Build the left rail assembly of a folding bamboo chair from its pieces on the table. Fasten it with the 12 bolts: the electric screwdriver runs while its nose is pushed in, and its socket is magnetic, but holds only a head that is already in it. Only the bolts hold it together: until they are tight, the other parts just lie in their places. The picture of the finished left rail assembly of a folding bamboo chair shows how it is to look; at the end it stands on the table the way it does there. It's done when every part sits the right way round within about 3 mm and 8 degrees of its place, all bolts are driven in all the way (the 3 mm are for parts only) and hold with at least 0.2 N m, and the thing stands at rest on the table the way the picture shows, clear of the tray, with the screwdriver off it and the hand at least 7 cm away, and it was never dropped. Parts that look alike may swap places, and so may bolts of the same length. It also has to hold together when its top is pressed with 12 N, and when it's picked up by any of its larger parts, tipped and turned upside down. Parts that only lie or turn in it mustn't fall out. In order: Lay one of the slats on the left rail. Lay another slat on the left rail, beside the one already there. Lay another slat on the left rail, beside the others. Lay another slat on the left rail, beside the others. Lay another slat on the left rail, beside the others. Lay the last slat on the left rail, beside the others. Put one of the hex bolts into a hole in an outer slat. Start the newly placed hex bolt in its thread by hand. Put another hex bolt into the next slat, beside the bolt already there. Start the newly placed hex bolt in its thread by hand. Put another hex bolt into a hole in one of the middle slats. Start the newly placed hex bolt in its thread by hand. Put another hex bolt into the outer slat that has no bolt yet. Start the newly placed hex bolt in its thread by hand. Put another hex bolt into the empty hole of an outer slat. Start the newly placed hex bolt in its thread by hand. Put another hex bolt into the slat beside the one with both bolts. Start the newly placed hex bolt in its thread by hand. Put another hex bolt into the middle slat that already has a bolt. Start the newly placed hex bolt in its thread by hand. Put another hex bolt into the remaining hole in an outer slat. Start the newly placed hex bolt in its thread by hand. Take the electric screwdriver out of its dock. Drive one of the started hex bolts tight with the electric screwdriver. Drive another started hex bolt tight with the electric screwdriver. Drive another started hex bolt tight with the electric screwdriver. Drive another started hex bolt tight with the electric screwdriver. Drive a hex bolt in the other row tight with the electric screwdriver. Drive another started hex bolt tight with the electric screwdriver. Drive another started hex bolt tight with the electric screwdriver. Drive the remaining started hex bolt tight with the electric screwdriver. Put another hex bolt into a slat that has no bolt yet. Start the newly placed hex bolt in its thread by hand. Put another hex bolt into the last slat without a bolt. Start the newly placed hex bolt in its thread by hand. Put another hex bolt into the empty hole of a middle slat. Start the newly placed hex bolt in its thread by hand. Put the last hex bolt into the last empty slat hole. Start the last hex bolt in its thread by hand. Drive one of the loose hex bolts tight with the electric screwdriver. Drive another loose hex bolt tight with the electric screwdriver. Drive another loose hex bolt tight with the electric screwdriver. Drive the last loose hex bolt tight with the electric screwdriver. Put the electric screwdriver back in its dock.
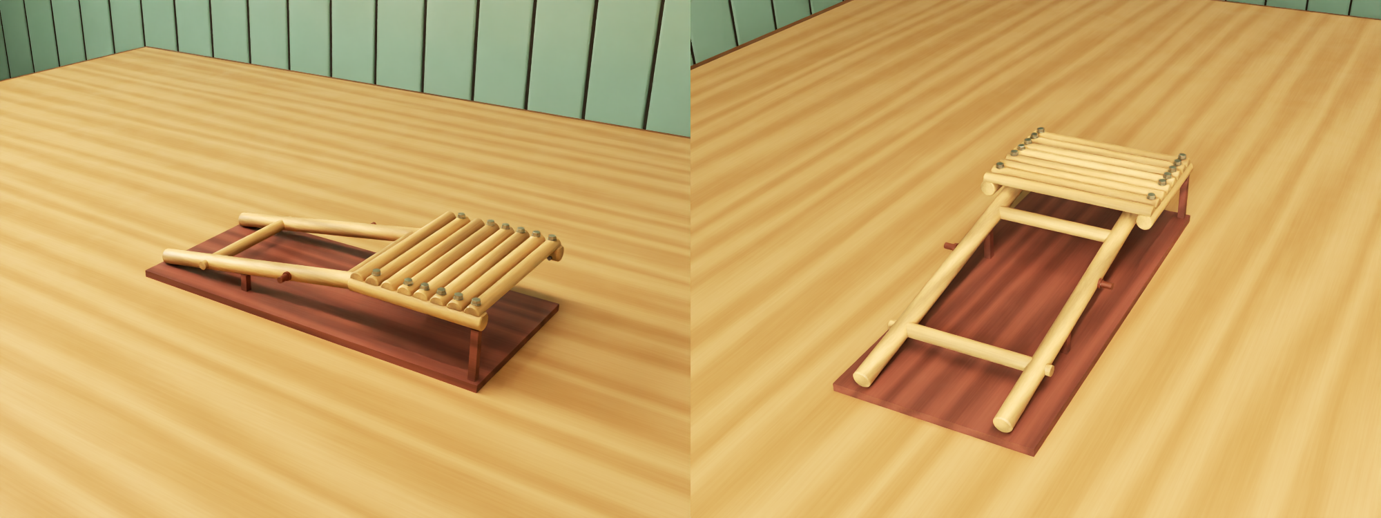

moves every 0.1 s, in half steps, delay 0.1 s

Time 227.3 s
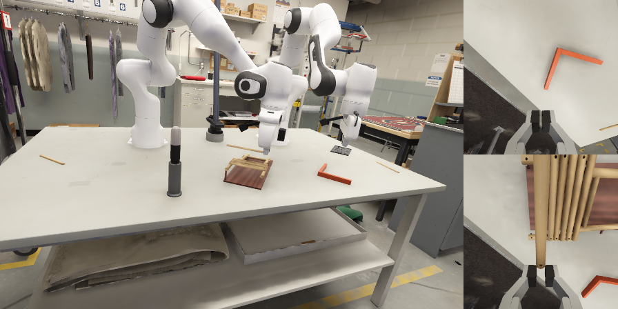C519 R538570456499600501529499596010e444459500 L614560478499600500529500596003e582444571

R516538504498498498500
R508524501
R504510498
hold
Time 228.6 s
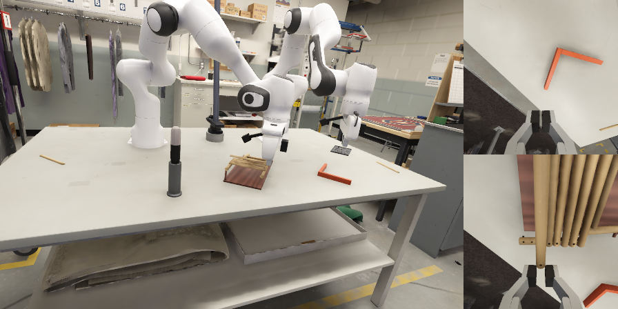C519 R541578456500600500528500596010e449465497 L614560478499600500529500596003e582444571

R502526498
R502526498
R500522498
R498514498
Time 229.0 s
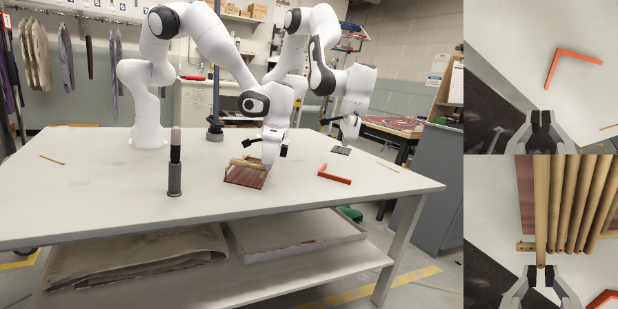C519 R542582456500600501528500596010e450467495 L614560478499600500529500596003e582444571

R500508500
R500504500
hold
hold
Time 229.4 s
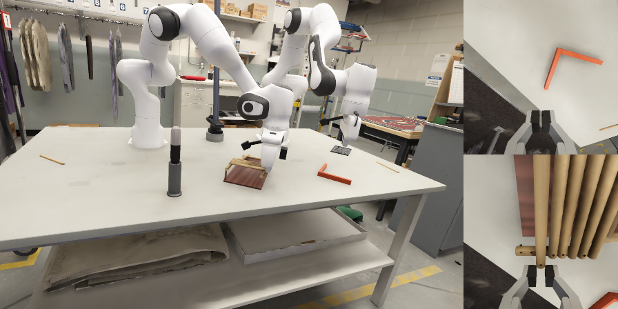C519 R542584456500600500528500596010e451468495 L614560478499600500529500596003e582444571

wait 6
R500502502
hold
R500504502
R502504500
R502504500
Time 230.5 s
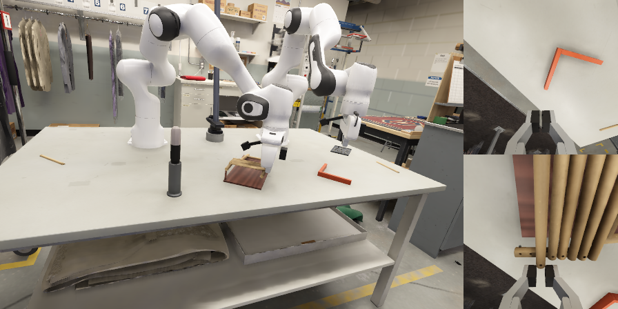C519 R542585456500600500528500596010e451469495 L614560478499600500529500596003e582444571

R502502500
R500504500
hold
R500504500
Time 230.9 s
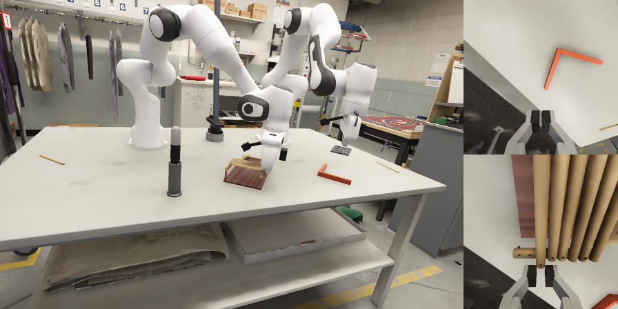C519 R542585456500600500528500596010e451469494 L614560478499600500529500596003e582444571

hold
R500504500
R500504498
hold
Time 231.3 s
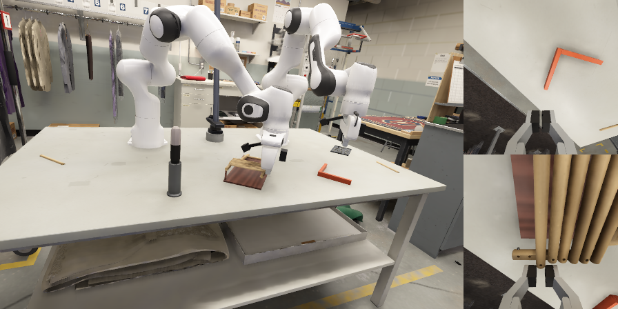C519 R542586456500600500528500596010e451470494 L614560478499600500529500596003e582444571

R500500500
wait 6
R500500498500500500506
hold
hold
hold
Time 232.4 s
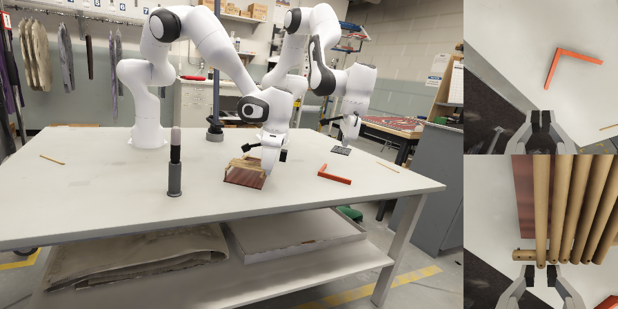C519 R542586456500600500528500596016e452470494 L614560478499600500529500596003e582444571

hold
R502500500
R506498501
R508498499
R508498497
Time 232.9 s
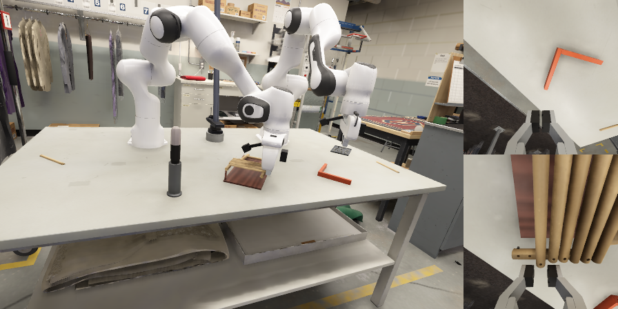C519 R543586456500600500528500596016e452470494 L614560478499600500529500596003e582444571

R506498497
R504498498500502500500
hold
hold
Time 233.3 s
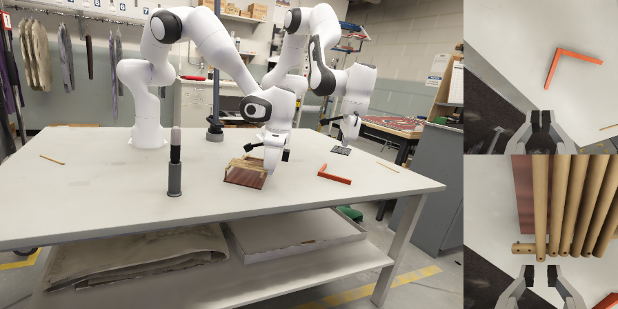C519 R544586455500600500528500596016e452471494 L614560478499600500529500596003e582444571

R500500500500500500490
hold
hold
hold
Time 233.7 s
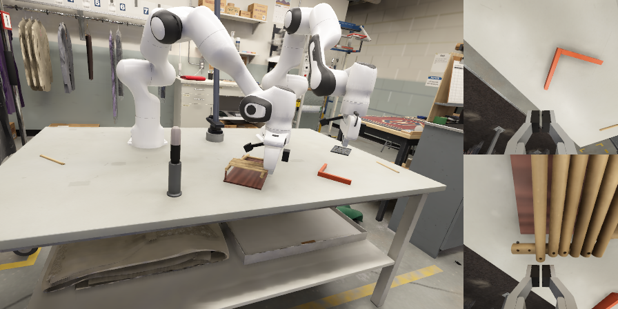C519 R544586455500600500529500596003e452471494 L614560478499600500529500596003e582444571

hold
R498500500
R496500500
R494500501
hold
R496500504
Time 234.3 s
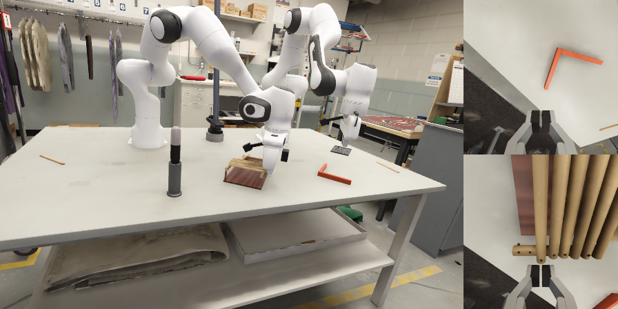C519 R543586456500600500529500596003e452470494 L614560478499600500529500596003e582444571

R496500502
R494500501
hold
R498498502
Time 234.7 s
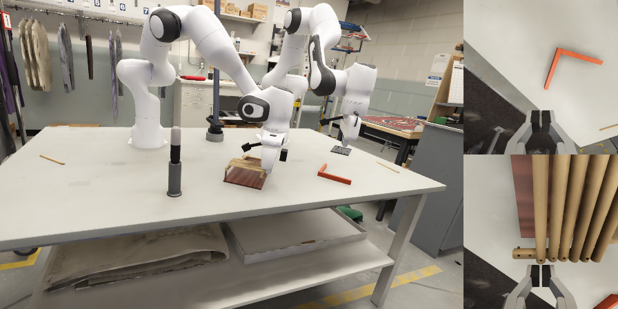C519 R542586456500600500529500596003e452470494 L614560478499600500529500596003e582444571

R498500502
R496500502
hold
R500500500
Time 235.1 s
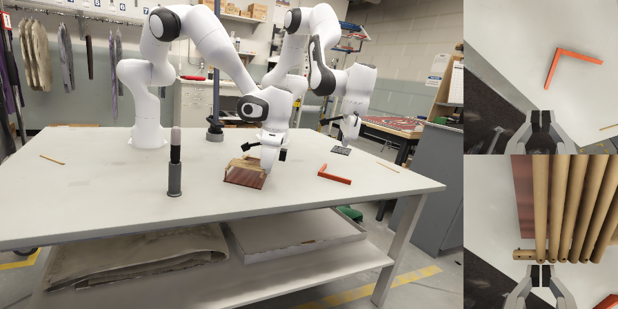C519 R541586456500600500529500596003e451469494 L614560478499600500529500596003e582444571

hold
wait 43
L502500500500500500519
L510502505500502500500
R502498498 L519506510500506500500
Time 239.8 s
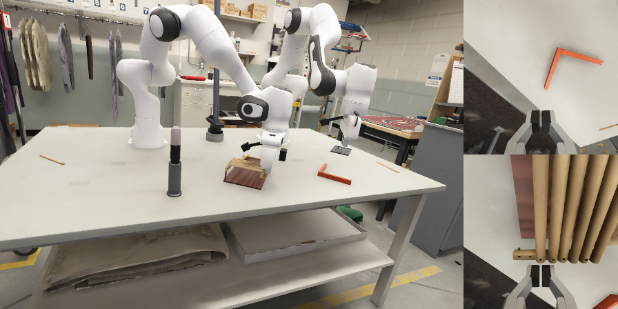C519 R542586456500600500529500596003e451469494 L614560478499600500529500596010e582444571

R504492498 L536510516500512500500
R504486498 L552514524500516500500
R500478496 L575518536500520500500
R493472491 L588520544500526500500
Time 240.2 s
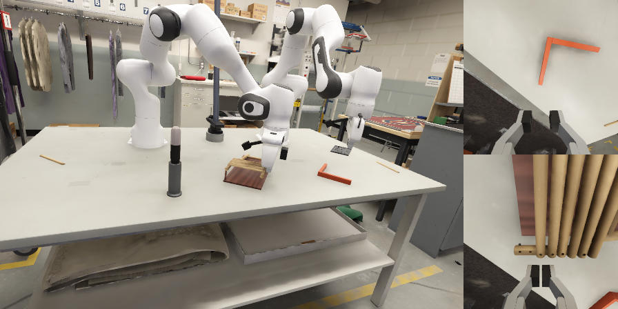C519 R542584456500600500528500596003e451469495 L623563482499600500538500593022e584444571

R477462487 L598522545500528500500
R460456484 L598522541500528500500
R440454475 L598522541500528500500
R427454472 L596520539500528500500
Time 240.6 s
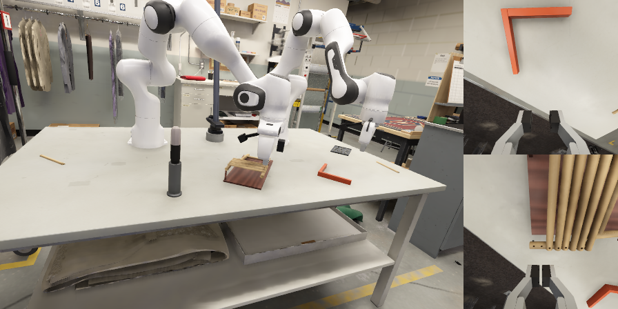C519 R536576453500600500528500596003e447464496 L643567491499600500556500583022e590446570

R417454465 L596518539500528500500
R414456461 L598516539500528498500
R406456460 L600518543500526498500
R402454461 L596520547500526498500
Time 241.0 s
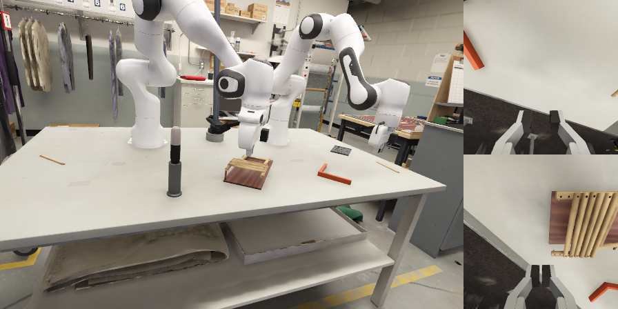C519 R519566445500600500528500596003e436454500 L663571500499600501573500569022e598449568

R404452459 L595520549498528500500
R408450460 L594518546498528500500
R410450462 L596518543500528500500
R407450464 L594520538500528498500
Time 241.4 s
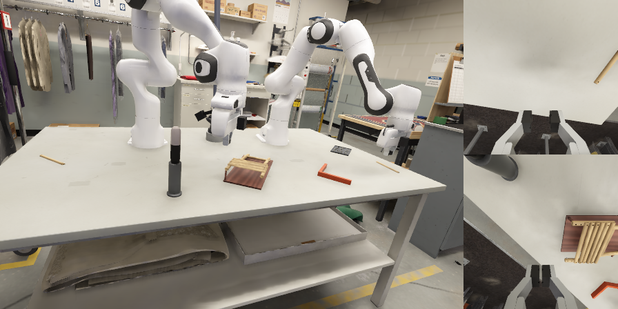C519 R500556437501600500528500596003e426447507 L683575510499600500585501552022e607453567

R408454462 L598522541500526498500
R408454460 L596524543500526498500
R409452466 L582528539500522500500
R409448468 L563530529498518500500
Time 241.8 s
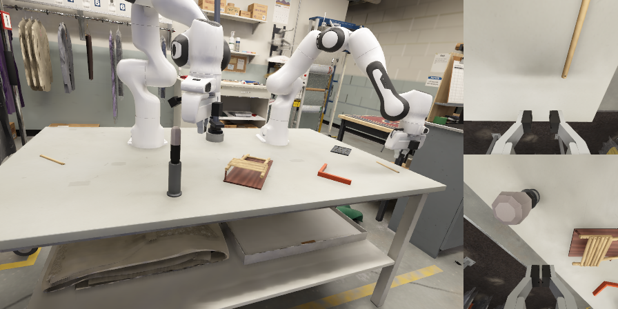C519 R481546429501600500528499596003e420442515 L703580519499600501594501534022e618460567

R407448466 L544528517498512498500
R403454463 L531524509498508498500
R408456462 L516520504
R416458463 L506516503
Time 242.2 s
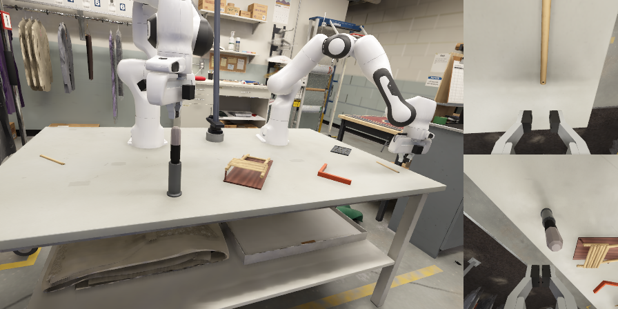C519 R461536422501600500528499596003e416439521 L711585523499600500597501525022e626466567

R429466470 L500508498
R444474482
R461482488
R477488493 L500500500
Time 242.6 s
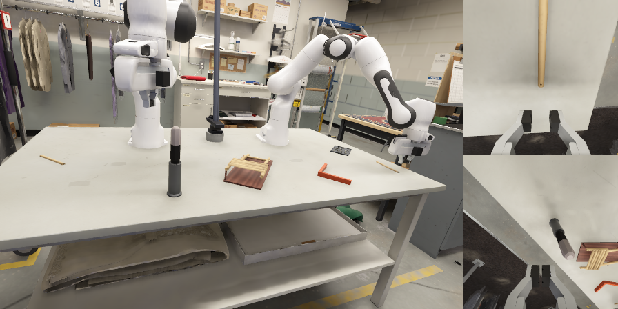C519 R448529416501600501528499596003e414438523 L712587523499600500597501525022e627468567

R490496497
hold
R500500500
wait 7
L500502500500500500496
L500508500
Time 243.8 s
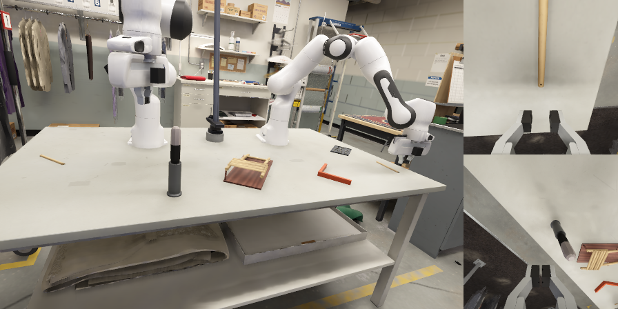C519 R446528415500600501529499596003e413438523 L712587523499600500597501526022e627467567

L498516500
L498528502502502500500
L498536504500504500500
L500540504
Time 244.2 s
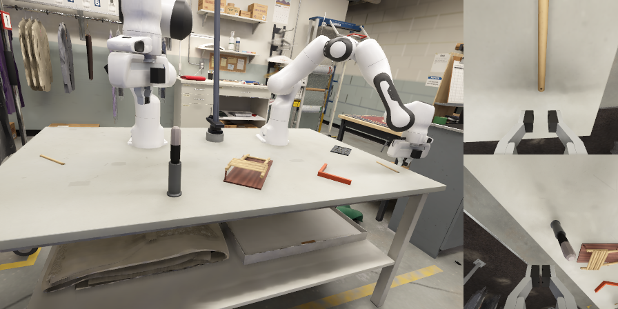C519 R446528415500600501529499596003e413438523 L711591523499600501597501525018e628469566

L504536504500502500500
L502530502
L500520500
L500512498
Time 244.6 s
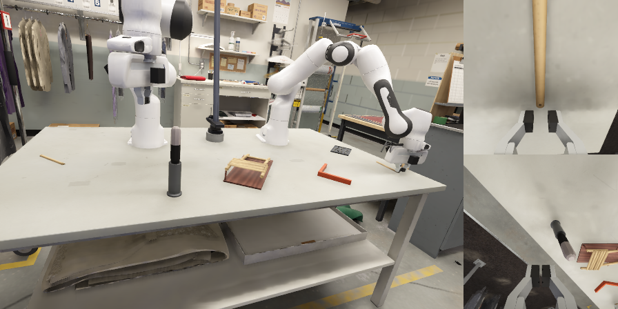C519 R446528415500600501529499596003e413438523 L712598524499600501597501523018e631474565

L500506498
hold
hold
hold
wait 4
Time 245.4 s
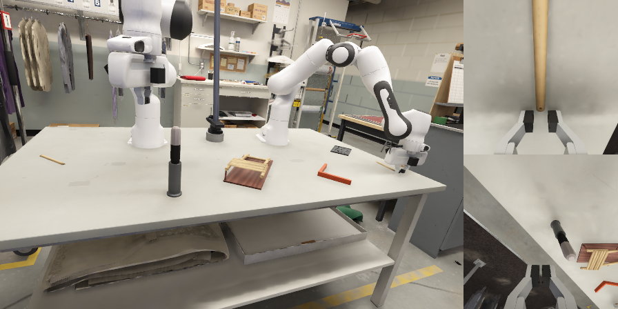C519 R446528415500600501529499596003e413438523 L712599524499600501597501523018e631475565

L500502500
hold
L498504500
hold
L498504500
hold
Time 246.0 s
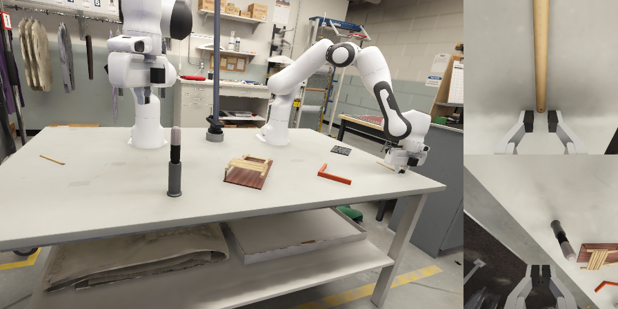C519 R446528415500600501529499596003e413438523 L711600524499600501597501523018e631475565

hold
hold
hold
L498502500
hold
L500504498
hold
L500500500
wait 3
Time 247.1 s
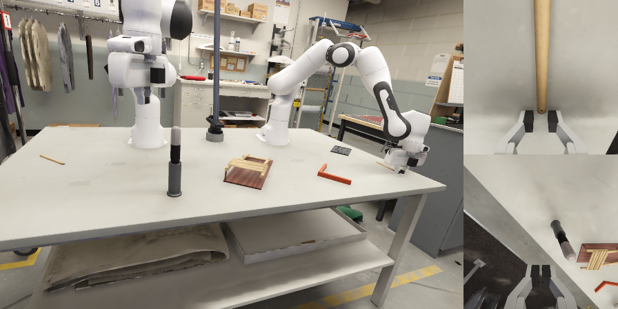C519 R446528415500600501529499596003e413438523 L711600524499600501597501523018e631475564

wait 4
L500500498500500500495
hold
L500500498500500500495
L500500500500500500496
hold
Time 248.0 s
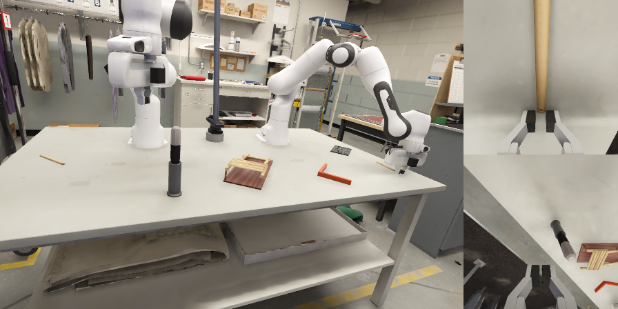C519 R446528415500600501529499596003e413438523 L711600523499600501597501523013e631475564

hold
L500500500500500500497
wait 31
L500498500
L500496500
L498488498
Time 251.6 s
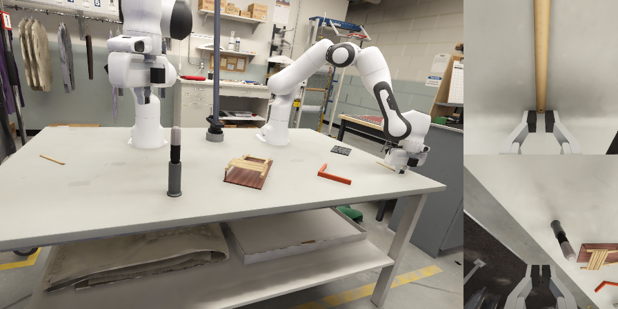C519 R446528415500600501529499596003e413438523 L711600523499600501597501523011e631475564

L498480498
L494466497
L488452501500498500500
L478440498500496500500
